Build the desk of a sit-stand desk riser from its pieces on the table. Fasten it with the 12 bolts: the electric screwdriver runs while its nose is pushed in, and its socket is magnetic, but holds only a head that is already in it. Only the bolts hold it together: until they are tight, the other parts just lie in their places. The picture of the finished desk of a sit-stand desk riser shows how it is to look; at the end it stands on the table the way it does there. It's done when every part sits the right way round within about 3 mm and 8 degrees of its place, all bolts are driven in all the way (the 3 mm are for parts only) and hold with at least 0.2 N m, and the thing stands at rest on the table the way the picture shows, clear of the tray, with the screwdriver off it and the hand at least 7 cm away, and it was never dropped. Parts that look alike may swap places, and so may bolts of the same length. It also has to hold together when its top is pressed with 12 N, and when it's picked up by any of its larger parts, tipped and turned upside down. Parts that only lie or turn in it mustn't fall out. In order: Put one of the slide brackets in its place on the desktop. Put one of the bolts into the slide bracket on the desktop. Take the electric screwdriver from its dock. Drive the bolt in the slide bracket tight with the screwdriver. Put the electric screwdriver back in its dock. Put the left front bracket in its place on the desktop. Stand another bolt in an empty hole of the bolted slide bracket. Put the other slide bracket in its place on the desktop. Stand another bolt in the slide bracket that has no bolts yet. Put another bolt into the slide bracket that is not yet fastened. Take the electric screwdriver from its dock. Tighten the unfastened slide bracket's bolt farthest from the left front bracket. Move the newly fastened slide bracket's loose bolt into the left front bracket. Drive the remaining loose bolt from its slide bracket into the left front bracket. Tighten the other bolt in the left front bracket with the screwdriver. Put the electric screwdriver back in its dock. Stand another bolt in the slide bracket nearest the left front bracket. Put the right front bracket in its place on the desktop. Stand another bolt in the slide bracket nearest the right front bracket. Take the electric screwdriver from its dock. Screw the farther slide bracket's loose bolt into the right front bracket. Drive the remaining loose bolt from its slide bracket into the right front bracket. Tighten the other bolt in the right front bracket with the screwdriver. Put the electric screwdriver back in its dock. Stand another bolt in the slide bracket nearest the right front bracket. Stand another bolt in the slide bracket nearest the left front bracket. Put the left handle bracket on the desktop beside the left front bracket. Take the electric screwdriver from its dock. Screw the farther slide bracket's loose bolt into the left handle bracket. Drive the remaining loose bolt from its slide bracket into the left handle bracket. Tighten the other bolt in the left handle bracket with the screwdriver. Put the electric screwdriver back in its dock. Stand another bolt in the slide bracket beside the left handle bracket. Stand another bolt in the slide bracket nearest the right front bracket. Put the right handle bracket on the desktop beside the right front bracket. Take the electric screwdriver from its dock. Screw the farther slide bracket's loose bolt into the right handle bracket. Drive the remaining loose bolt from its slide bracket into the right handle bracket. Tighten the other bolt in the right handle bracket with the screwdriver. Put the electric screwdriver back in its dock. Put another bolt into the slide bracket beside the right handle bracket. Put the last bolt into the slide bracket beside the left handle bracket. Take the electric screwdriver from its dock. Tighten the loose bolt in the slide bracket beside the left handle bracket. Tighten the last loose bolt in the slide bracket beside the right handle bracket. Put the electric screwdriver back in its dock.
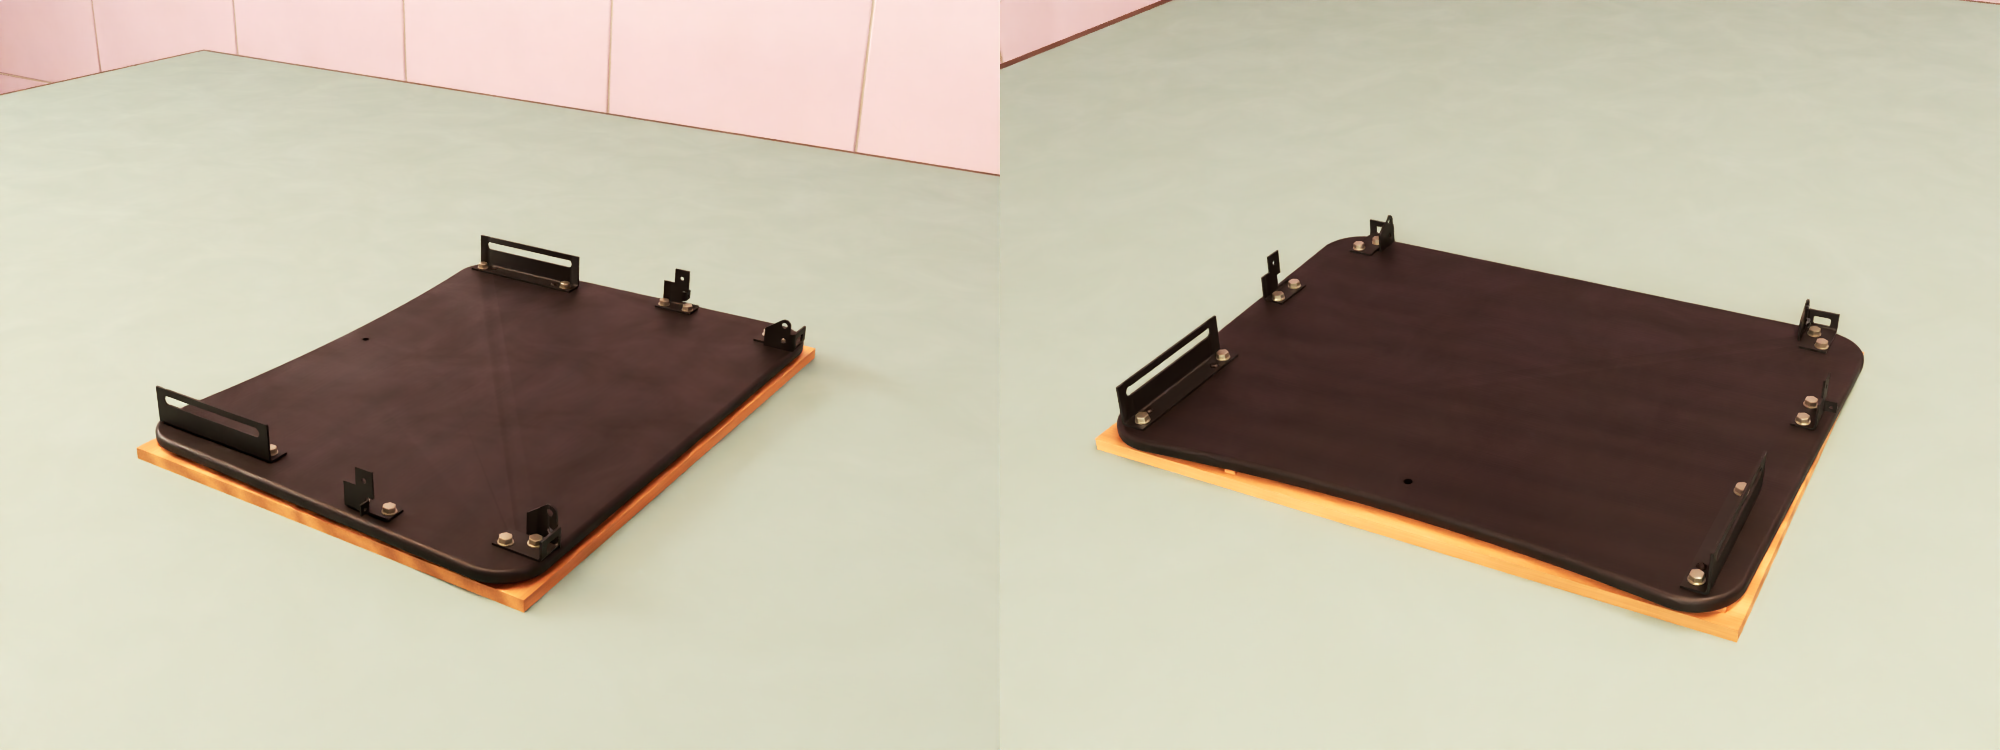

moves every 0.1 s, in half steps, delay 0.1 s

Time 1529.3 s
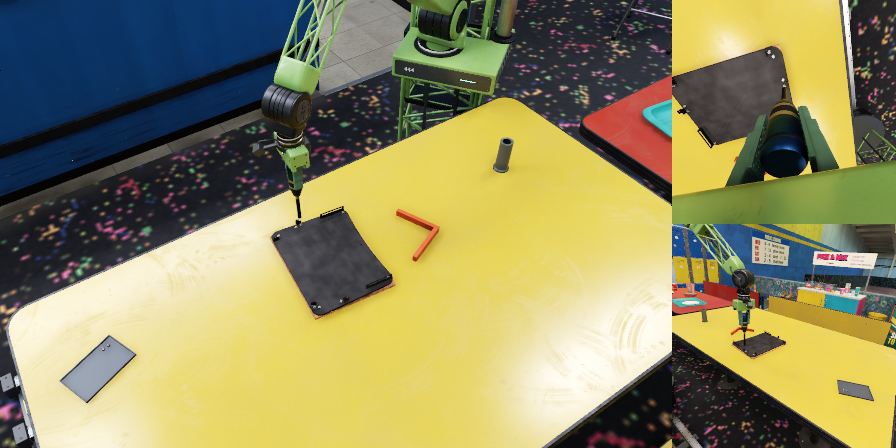C548 R465763521500600500455500589036e512626595

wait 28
R500500500
R503504501
R504510500
R502512499
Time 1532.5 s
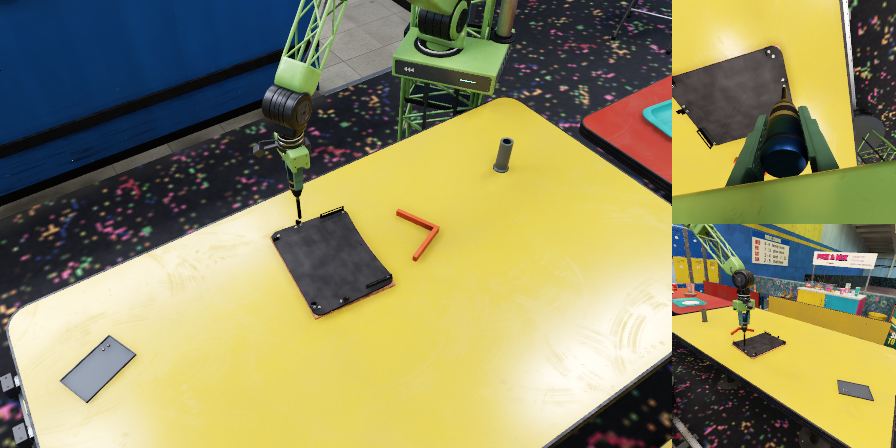C548 R465764521499600500455500589036e512626595

R500512500
R500514500
R500514500
R499516503
